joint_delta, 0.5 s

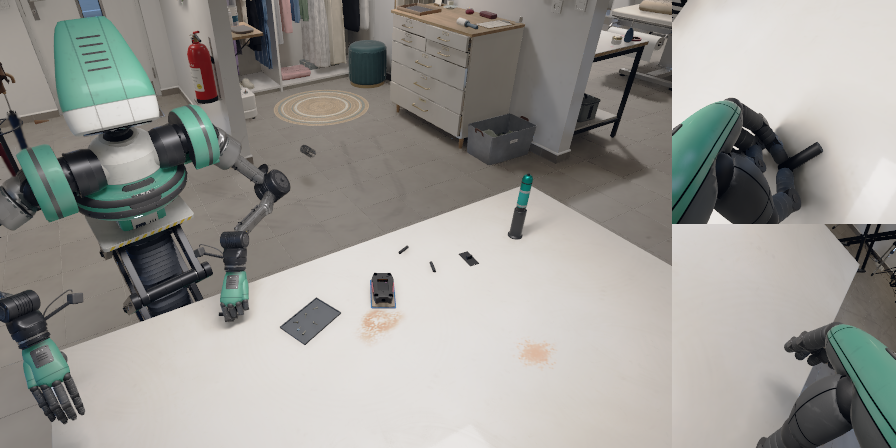R joints 10 70 -9 119 50 -62 34, 487 -341 862, 0 0 -100, 100 0 0, 96, tips 15 -12 123, 21 106 124, 4 106 125, -13 107 122, -28 104 102. L joints 21 43 -43 122 30 -62 16, 410 78 757, 0 0 -100, -78 62 0, 0, tips 18 -35 106, 19 -55 108, 7 -45 63, -10 -43 56, -22 -42 51. Torso joints 229. Base. Camera 1362 -241 1738, -66 48 -58, 61 79 -4

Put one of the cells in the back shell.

Rt500500500i500500500m500500500r500500500l500500500 L510505509519513476506500t500495497i501507497m500500500r500500500l500500500
